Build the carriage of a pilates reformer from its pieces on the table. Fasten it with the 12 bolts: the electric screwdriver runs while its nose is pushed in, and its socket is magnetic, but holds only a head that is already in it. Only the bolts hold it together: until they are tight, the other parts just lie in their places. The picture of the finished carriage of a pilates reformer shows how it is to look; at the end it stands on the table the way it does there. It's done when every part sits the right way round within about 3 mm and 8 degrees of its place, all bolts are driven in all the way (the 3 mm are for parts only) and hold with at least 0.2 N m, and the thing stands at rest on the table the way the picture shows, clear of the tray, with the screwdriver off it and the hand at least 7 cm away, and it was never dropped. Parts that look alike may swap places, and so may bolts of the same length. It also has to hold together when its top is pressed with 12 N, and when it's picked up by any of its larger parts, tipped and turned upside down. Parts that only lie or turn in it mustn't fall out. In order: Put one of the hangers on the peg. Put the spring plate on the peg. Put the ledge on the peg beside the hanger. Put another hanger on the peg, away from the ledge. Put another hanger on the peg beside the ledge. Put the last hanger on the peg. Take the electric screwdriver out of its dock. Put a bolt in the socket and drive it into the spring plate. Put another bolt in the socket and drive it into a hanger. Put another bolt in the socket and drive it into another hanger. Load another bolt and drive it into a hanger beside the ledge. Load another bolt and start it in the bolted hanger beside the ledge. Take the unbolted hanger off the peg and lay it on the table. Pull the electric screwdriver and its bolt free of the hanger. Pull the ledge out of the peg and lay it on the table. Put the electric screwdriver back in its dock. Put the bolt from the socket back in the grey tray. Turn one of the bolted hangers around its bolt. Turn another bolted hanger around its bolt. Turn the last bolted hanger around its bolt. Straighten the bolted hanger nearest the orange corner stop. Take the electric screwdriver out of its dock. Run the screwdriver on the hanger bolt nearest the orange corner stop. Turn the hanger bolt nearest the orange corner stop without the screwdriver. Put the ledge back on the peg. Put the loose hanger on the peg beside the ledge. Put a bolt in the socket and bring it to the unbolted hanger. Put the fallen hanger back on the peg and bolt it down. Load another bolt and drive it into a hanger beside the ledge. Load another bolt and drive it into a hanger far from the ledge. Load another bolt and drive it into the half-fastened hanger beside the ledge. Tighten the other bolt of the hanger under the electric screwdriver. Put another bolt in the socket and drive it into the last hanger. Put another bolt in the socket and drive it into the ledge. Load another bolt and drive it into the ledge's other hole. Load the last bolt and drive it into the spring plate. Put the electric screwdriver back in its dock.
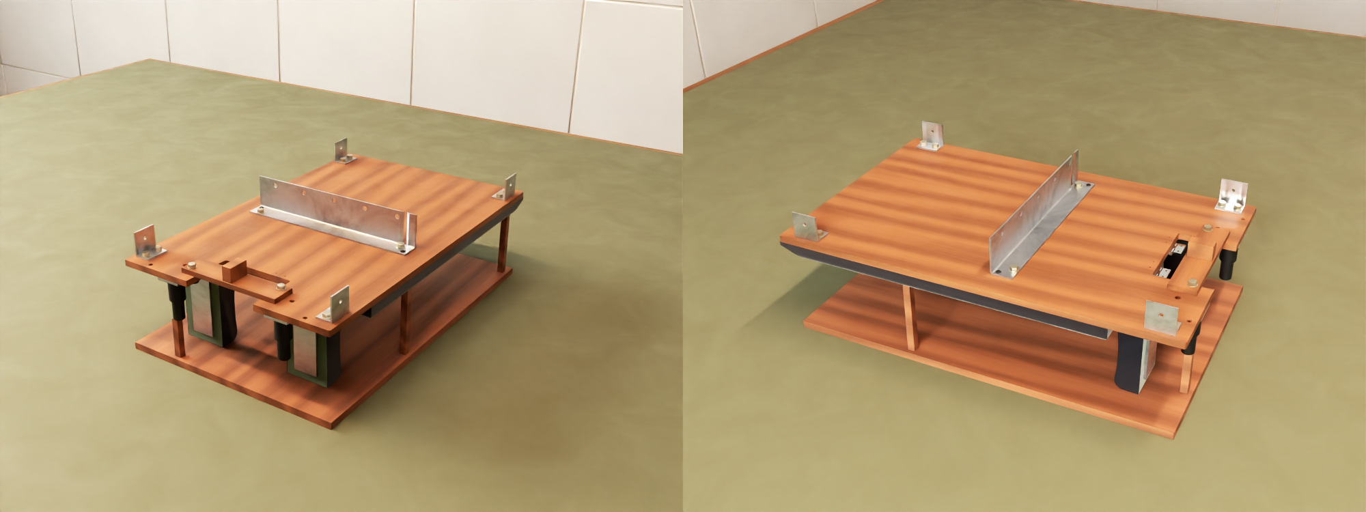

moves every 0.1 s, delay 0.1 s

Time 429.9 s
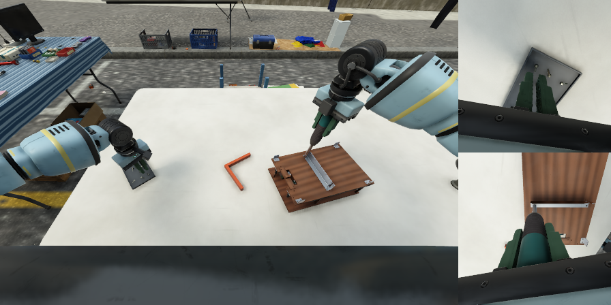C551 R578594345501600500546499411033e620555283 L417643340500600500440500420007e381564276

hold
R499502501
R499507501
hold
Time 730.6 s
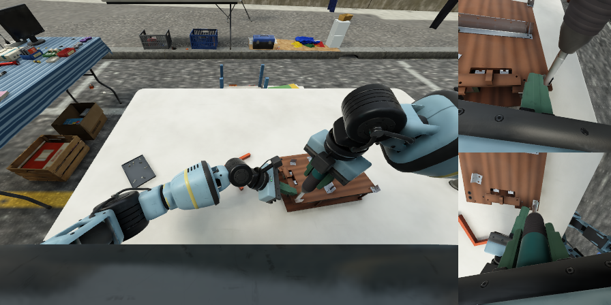C551 R557596308500600501549501413033e627557279 L556627313588547492491500400000e437601287

hold
hold
hold
hold
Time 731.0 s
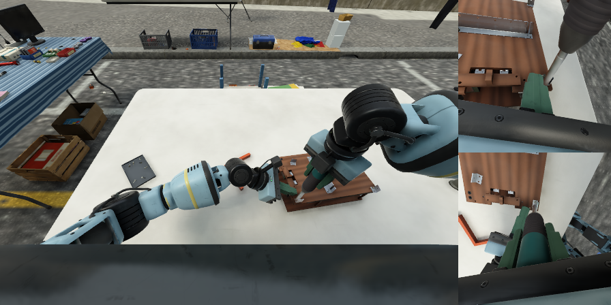C551 R557596308500600501549501413033e627557279 L556628313588547492491500400000e437601287

hold
hold
hold
hold
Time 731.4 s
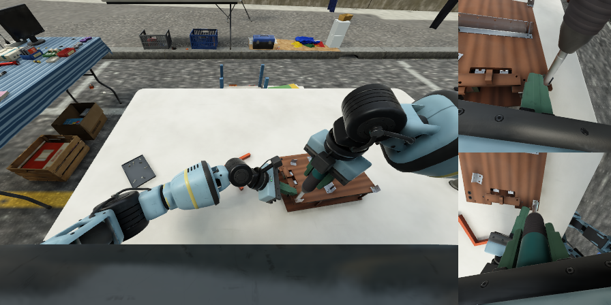C551 R557596308500600501549501413033e627557279 L556627313588547492491500400000e437601287

hold
hold
hold
hold
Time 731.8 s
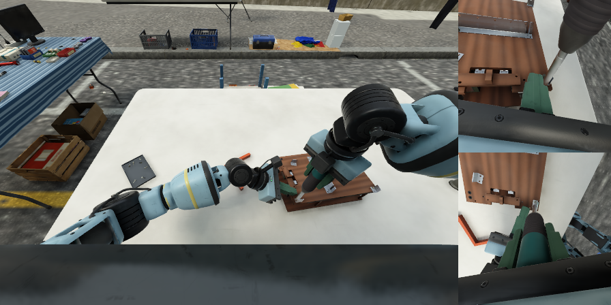C551 R557596308500600501549501413033e627557279 L556627313588547492491500400000e437601287

hold
hold
hold
hold
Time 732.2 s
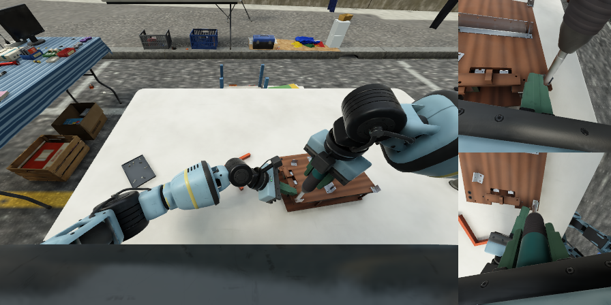C551 R557596308500600501549501413033e627557279 L556627313588547492491500400000e437601287

hold
hold
hold
hold
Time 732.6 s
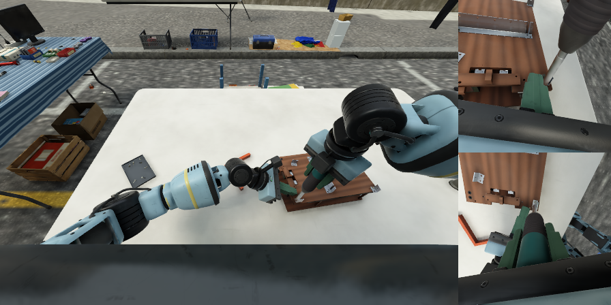C551 R557596308500600501549501413033e627557279 L556627313588547492491500400000e437601287

hold
hold
hold
hold
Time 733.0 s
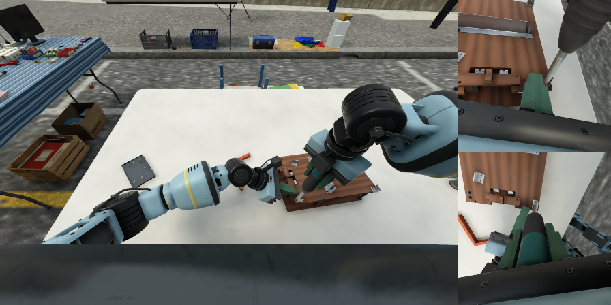C551 R557596308500600501549501413033e627557279 L556627313588547492491500400000e437601287

hold
hold
hold
hold
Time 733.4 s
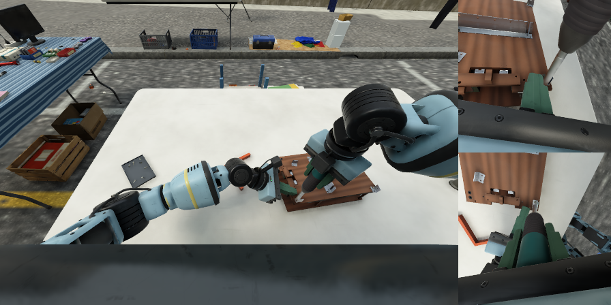C551 R557596308500600501549501413033e627557279 L556627313588547492491500400000e437601287

hold
hold
hold
hold
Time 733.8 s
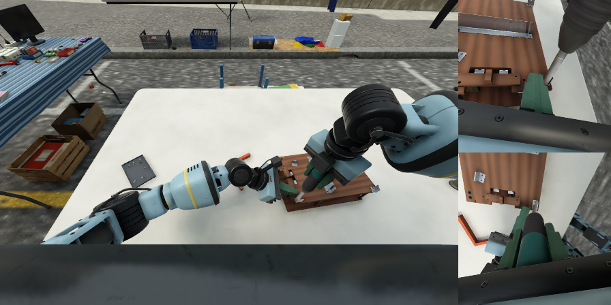C551 R557596308500600501549501413033e627557279 L556627313588547492491500400000e437601287

hold
hold
hold
hold
